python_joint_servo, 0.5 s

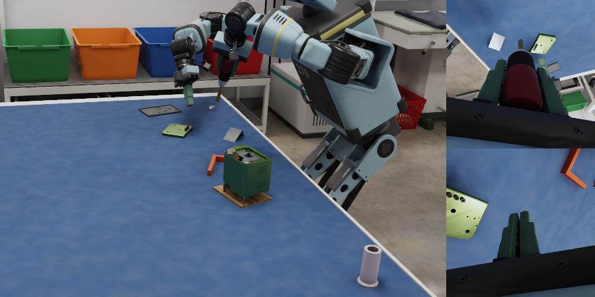R joints 119 29 -96 88 -69 55 37, 559 -24 133, 0 56 -83, -26 80 54, 2. L joints 135 54 -84 94 -58 87 -75, 518 230 318, 0 -49 -87, 87 -44 24, 37. Torso joints 371. Base. Camera 1136 2005 807, -31 -88 -37, -95 31 5
right.servo_j([2.083, 0.509, -1.670, 1.538, -1.211, 0.966, 0.646])
right.gripper.move(0.002)
left.servo_j([2.349, 0.946, -1.461, 1.638, -1.013, 1.526, -1.315])
left.gripper.move(0.037)
torso.move(0.371)
base.move(0.000, 0.000, 0.000)

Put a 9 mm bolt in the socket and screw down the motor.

right.servo_j([2.001, 0.426, -1.549, 1.582, -1.291, 0.882, 0.079])
right.gripper.move(0.003)
left.servo_j([2.349, 0.947, -1.460, 1.638, -1.011, 1.527, -1.316])
left.gripper.move(0.000)
